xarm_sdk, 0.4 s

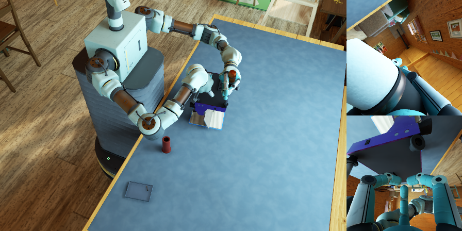R 483 18 999, 7 57 -82, -82 50 28, 14, tips 0 -15 132, 13 7 133, -13 7 132. L 606 -89 1114, 24 -97 -2, 97 24 2, 20, tips 0 -21 138, 9 -9 154, -18 -10 156. Base. Camera 718 -947 2034, -24 57 -79, 92 40 1
right.set_servo_cartesian([483.0, 18.3, 999.0, 160.9, 30.0, -131.5])
right.set_gripper_position(81)
right.move_thumb(0.0, -15.1, 132.5)
right.move_index(12.7, 7.3, 132.6)
right.move_middle(-12.6, 7.3, 132.5)
left.set_servo_cartesian([606.0, -89.3, 1113.6, 138.1, 88.6, 61.7])
left.set_gripper_position(121)
left.move_thumb(0.0, -21.1, 138.4)
left.move_index(8.9, -9.5, 153.6)
left.move_middle(-17.6, -9.7, 156.4)
base.move(0.0, 0.0, 0.0)

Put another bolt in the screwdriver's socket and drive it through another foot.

right.set_servo_cartesian([483.1, 18.3, 999.0, 160.9, 30.0, -131.6])
right.set_gripper_position(82)
right.move_thumb(0.0, -14.4, 132.6)
right.move_index(12.8, 7.3, 132.5)
right.move_middle(-12.7, 7.3, 132.4)
left.set_servo_cartesian([606.9, -92.6, 1107.8, 148.5, 89.4, 72.1])
left.set_gripper_position(148)
left.move_thumb(11.0, -34.2, 128.3)
left.move_index(11.3, -4.6, 153.7)
left.move_middle(-16.0, -1.6, 155.2)
base.move(0.0, 0.2, 0.0)
